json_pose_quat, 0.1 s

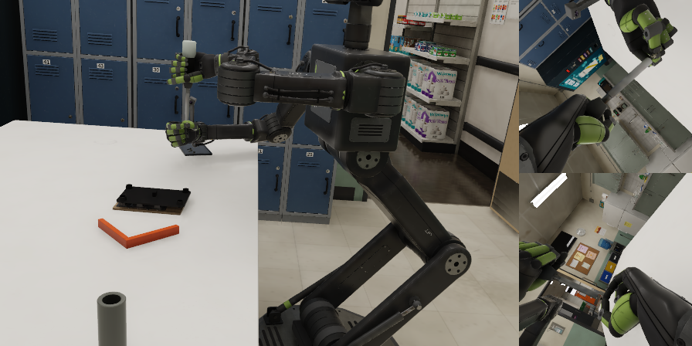R 439 -153 163, -28 92 28, 96 29 0, 0, tips 18 40 106, 19 53 107, 6 44 64, -10 42 58, -22 41 52. L 501 -134 311, 92 39 -5, -37 91 17, 0, tips 35 -65 102, 20 -37 69, 5 -36 69, -9 -31 66, -21 -29 65. Base. Camera 553 1269 507, -22 -92 -31, -98 21 7
{"right": {"position": [0.439, -0.153, 0.163], "rotation": [0.644, -0.358, -0.481, -0.475], "gripper": 0.000, "thumb": [0.018, 0.040, 0.106], "index": [0.019, 0.053, 0.107], "middle": [0.006, 0.044, 0.064], "ring": [-0.010, 0.042, 0.058], "little": [-0.022, 0.041, 0.052]}, "left": {"position": [0.501, -0.134, 0.311], "rotation": [0.663, -0.082, 0.719, 0.192], "gripper": 0.000, "thumb": [0.035, -0.065, 0.102], "index": [0.020, -0.037, 0.069], "middle": [0.005, -0.036, 0.069], "ring": [-0.009, -0.031, 0.066], "little": [-0.021, -0.029, 0.065]}, "base": [0.000, 0.000, 0.000]}

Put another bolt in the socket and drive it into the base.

{"right": {"rotation": [0.644, -0.359, -0.482, -0.474], "thumb": [0.018, 0.043, 0.104], "index": [0.020, 0.050, 0.106], "ring": [-0.010, 0.043, 0.057], "little": [-0.021, 0.041, 0.052]}, "left": {"rotation": [0.661, -0.083, 0.721, 0.191], "thumb": [0.033, -0.070, 0.098], "index": [0.022, -0.046, 0.056], "middle": [0.006, -0.043, 0.057], "ring": [-0.010, -0.042, 0.049], "little": [-0.023, -0.040, 0.046]}}
